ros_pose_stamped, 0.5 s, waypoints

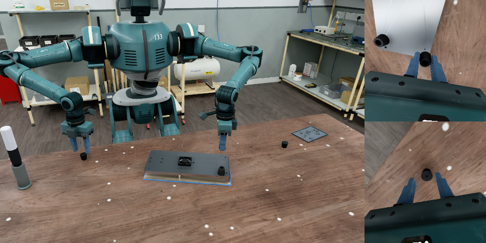R 311 -308 48, 0 0 -100, 50 87 0, 44. L 499 221 92, 0 0 -100, -93 38 0, 24. Base. Camera 1296 -184 656, -85 26 -47, 29 96 1
right_pose: {position: {x: 0.3111, y: -0.3084, z: 0.0485}, orientation: {x: 0.258, y: 0.966, z: 0.000, w: 0.002}}
right_gripper: {position: 0.0444}
left_pose: {position: {x: 0.4989, y: 0.2211, z: 0.0917}, orientation: {x: -0.558, y: 0.830, z: 0.003, w: 0.000}}
left_gripper: {position: 0.0244}
base: {forward: 0.0000, left: 0.0000, turn_left: 0.000}

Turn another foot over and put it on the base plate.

right_pose: {position: {x: 0.3109, y: -0.3082, z: 0.0486}, orientation: {x: 0.258, y: 0.966, z: 0.001, w: 0.002}}
left_pose: {position: {x: 0.4977, y: 0.2202, z: 0.0783}, orientation: {x: -0.558, y: 0.830, z: 0.001, w: 0.001}}
left_gripper: {position: 0.0004}
